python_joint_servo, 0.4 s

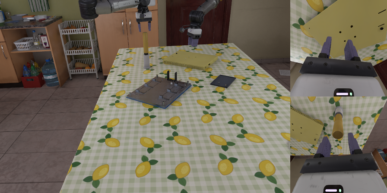R joints 74 23 -89 125 75 -93 -67, 350 -22 257, 0 1 -100, -20 -98 -1, 50. L joints 58 60 -85 114 69 -70 -36, 423 282 138, 1 -11 -99, -100 1 -1, 39. Torso joints 414. Base. Camera 1802 -447 571, -85 23 -47, 29 95 -6
right.servo_j([1.300, 0.393, -1.558, 2.174, 1.308, -1.625, -1.171])
right.gripper.move(0.050)
left.servo_j([1.020, 1.052, -1.492, 1.986, 1.209, -1.222, -0.626])
left.gripper.move(0.039)
torso.move(0.414)
base.move(0.000, 0.000, 0.000)

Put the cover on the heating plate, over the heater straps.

right.servo_j([1.216, 0.351, -1.611, 2.264, 1.191, -1.560, -1.142])
right.gripper.move(0.094)
left.servo_j([0.860, 1.148, -1.424, 2.060, 1.172, -1.098, 0.144])
left.gripper.move(0.094)
